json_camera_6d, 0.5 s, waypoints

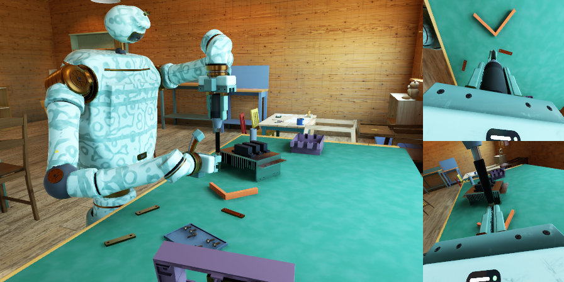R 15 56 989, 56 -5 83, 83 12 -55, 4. L 18 -80 965, 2 97 23, 79 13 -60, 37. Base. Camera 445, -1 -97 -23
{"right": {"position": [0.015, 0.056, 0.989], "rotation": [0.075, -0.991, -0.107, 0.828, 0.121, -0.547], "gripper": 0.004}, "left": {"position": [0.018, -0.080, 0.965], "rotation": [0.616, -0.191, 0.764, 0.788, 0.128, -0.602], "gripper": 0.037}, "base": [0.000, 0.000, 0.000]}

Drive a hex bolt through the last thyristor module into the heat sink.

{"right": {"position": [0.015, 0.056, 0.989], "rotation": [0.075, -0.992, -0.106, 0.828, 0.121, -0.547], "gripper": 0.000}, "left": {"position": [0.019, -0.076, 0.966], "rotation": [0.622, -0.190, 0.759, 0.783, 0.130, -0.609], "gripper": 0.027}, "base": [0.000, 0.000, 0.000]}
